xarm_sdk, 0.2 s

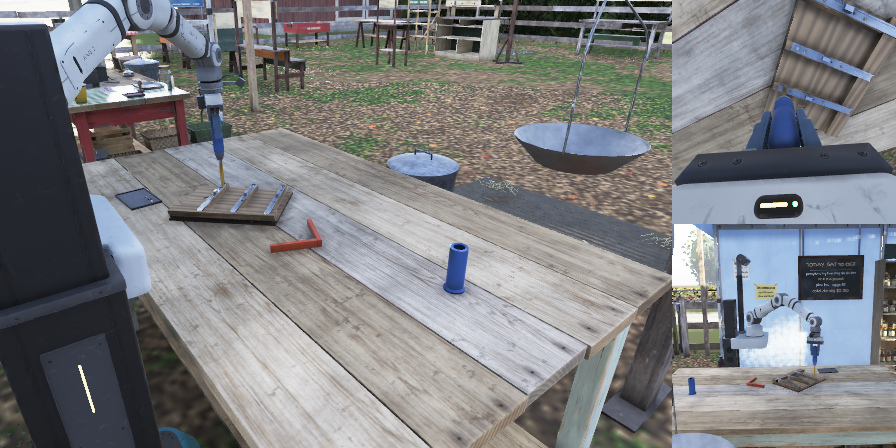R 533 -533 206, -2 -2 -100, -94 33 1, 32. Base. Camera -817 8 578, 73 -53 -44, -59 -81 0
arm.set_servo_cartesian([532.8, -533.4, 205.8, 179.4, -1.4, -109.2])
arm.set_gripper_position(248)
base.move(0.0, 0.0, 0.0)

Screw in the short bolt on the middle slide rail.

arm.set_servo_cartesian([533.0, -533.5, 212.6, 179.5, -1.4, -109.2])
arm.set_gripper_position(0)
base.move(0.1, 0.0, 0.0)
